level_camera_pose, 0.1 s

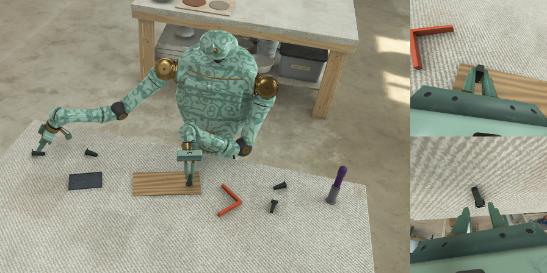R -686 1377 1498, -54 84 -6, 11 0 -99, 42. L 26 1372 1333, 7 66 -75, -99 -1 -11, 15. Base. Camera 1441, 5 65 76, 100 -7 0
R329844625446584494511500401042 L506843583507566425401499489015 B500500500

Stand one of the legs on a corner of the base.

L509844582507566425401499489000
